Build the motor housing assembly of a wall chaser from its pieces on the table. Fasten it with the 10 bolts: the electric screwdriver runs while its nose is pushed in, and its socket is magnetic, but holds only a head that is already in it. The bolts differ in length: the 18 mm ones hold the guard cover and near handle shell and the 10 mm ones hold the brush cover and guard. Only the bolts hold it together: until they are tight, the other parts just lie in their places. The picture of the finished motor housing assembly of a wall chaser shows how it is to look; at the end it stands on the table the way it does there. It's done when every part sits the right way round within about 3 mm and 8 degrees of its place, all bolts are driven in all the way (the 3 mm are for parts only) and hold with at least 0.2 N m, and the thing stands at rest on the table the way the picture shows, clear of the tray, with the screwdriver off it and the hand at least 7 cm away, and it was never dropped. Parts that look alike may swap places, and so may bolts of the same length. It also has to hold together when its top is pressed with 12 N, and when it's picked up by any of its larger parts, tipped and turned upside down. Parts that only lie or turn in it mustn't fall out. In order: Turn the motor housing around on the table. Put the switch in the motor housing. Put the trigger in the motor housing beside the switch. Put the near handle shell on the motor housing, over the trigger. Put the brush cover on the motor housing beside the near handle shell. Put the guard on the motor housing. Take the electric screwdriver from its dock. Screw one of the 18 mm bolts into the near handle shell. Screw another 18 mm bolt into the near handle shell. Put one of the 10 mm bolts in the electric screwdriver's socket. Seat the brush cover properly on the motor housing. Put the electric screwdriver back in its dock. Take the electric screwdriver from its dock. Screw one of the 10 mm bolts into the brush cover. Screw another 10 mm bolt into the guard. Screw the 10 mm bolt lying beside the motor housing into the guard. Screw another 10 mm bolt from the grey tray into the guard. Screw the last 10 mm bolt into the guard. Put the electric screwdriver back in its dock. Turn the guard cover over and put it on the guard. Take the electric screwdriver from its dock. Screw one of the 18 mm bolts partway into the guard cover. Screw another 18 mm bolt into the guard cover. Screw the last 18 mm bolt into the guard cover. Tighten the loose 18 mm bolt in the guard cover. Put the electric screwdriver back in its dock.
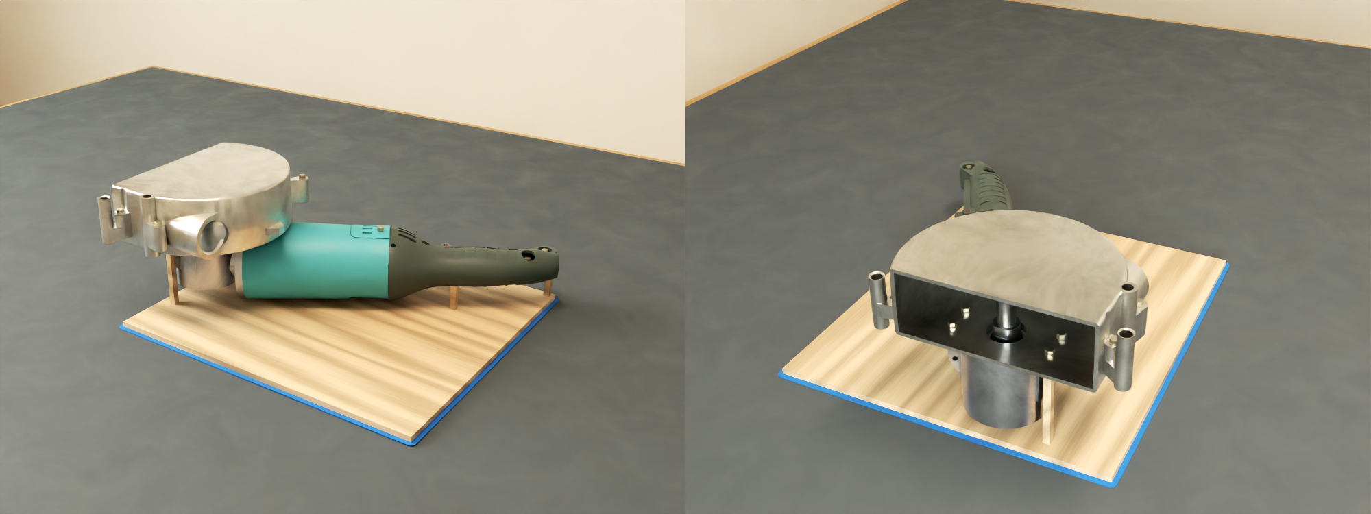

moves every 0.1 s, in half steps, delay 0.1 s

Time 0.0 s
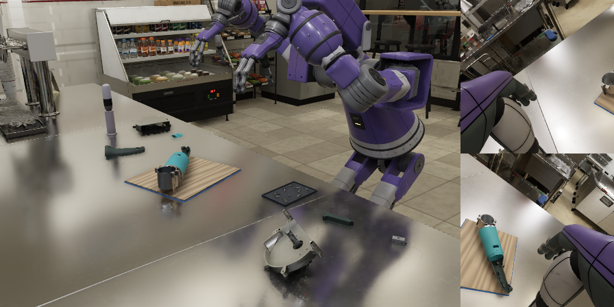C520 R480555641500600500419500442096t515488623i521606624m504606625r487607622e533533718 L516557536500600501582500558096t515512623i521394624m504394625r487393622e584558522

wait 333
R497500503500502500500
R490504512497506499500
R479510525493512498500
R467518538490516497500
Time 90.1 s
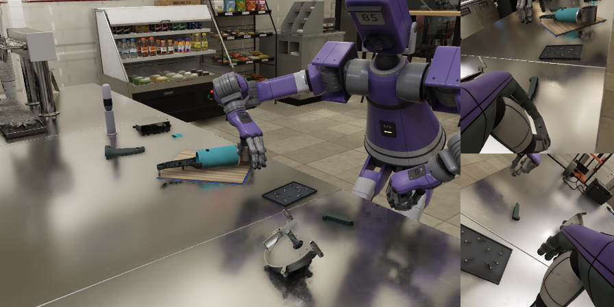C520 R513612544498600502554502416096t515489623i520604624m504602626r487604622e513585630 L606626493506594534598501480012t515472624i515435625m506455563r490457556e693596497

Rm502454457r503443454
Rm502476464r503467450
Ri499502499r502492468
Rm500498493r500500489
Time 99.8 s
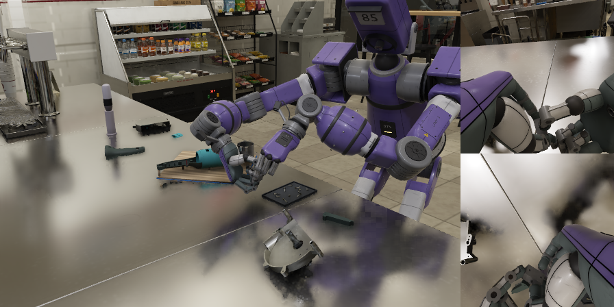C520 R519617520588508453491600500013t517527607i517567608m506543575r490540566e515591609 L518615518461591514545505589012t515472624i515435625m506455563r490457556e614604513

Rt500504500i500495500
Ri501495500
Rt500497500i501495500
Ri501495500
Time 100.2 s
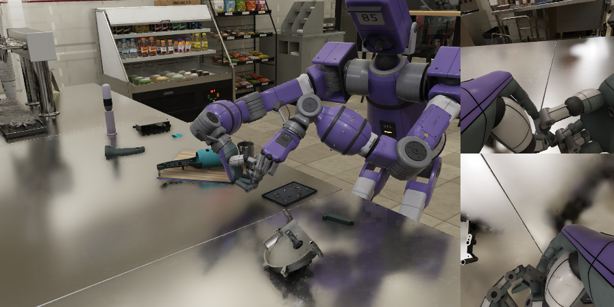C520 R519617520588508453491600500006t517531607i518561608m506543574r490540566e515591609 L518615518461591514545505589012t515472624i515435625m506455563r490457556e614604513

Rt500501498i500498498m500500499r500500499
Rt500506498i500496497m500500497r500500497
R500500500t501508497i501494496 L500500500
Rm500500497r500500497
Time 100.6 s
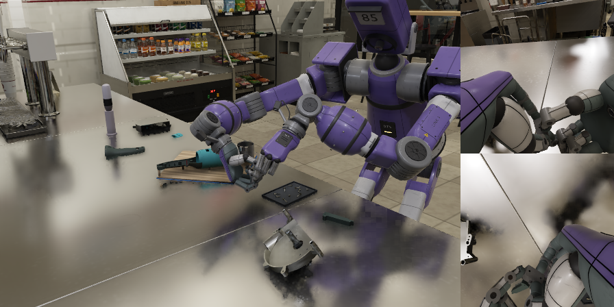C520 R519617520588508453491600500005t518531606i518559608m506543572r490540564e515591609 L518615518461591514545505589012t515471624i515435625m506455563r490457556e614604513

Rt501508496i502492496m500500497r500500497 Li502515495
Rt500508496m500500497r500500497
Rm500500497r500500497
Rm500500497r500501497
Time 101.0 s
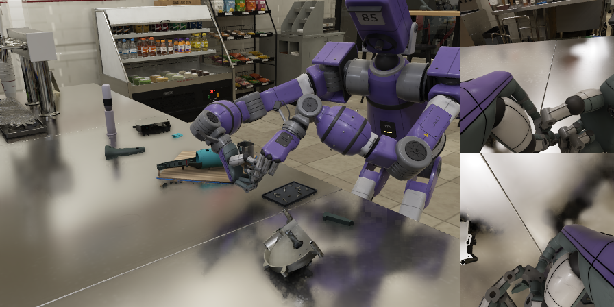C520 R519617520588508453491600500005t518532607i519559608m506543569r490540561e515591609 L518615518461591515545505589012t515471624i515434625m506455563r490457556e614604513

Rm500500497r500501497
Rm500500497
Rr500501498 Lt500491498i501510498
Rm500501498 Lt500498500i500502500
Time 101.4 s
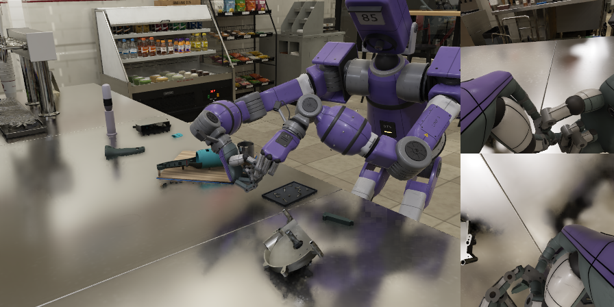C520 R519617520588508453491600500004t518532607i519559608m506543565r490541557e515591609 L518615518461591514545505589012t515471624i515434625m506455563r490457556e614604513

Rr500501499 Lt500501500i500499500
Rm500501499r500501499 Lt500501500
Rm500501499 Lt500502500i500499500
Rt500507497i500492497 Lt500502500i500498500
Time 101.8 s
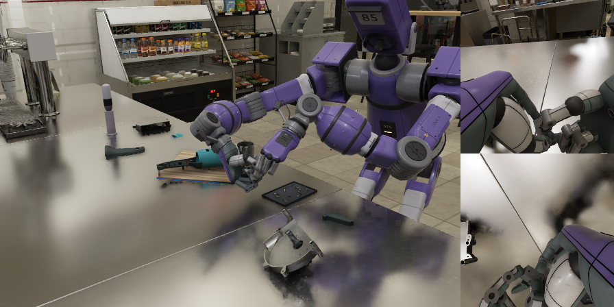C520 R519618520588508453491600500003t518533606i519558607m506545563r490543556e515591609 L518615518461591514545505589015t515474624i515432626m506455563r490457556e614603513

Lt500507500i500493500m500501503r500501502
Lt500511500i500490500m500501507r500501505
Lt500509500m500502507r500501505
Lm500500506r500501506
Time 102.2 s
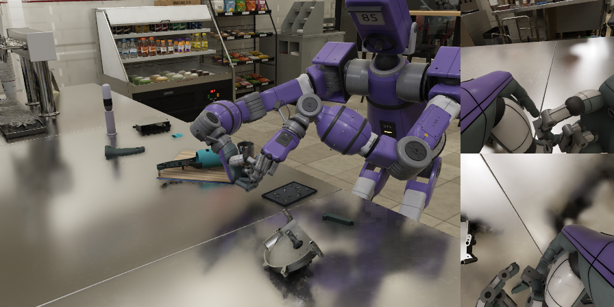C520 R519618520588508453491600500003t518533606i518558608m506545563r490543555e515591609 L518615518461591514545505589029t515483624i515423626m506457569r490458560e614603513

Lm500500505r500501505
Lr500501504
Ri502492495
Lr500500501
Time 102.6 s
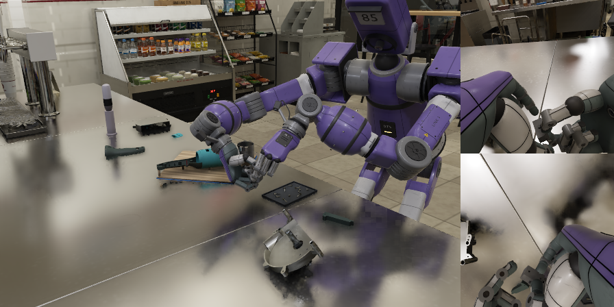C520 R519617520588508453491600500003t518533606i518558608m506545563r490543555e515591609 L518615518461591514545505589031t515485624i515422626m506457574r490460565e614603513

hold
hold
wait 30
Rt501507497
hold
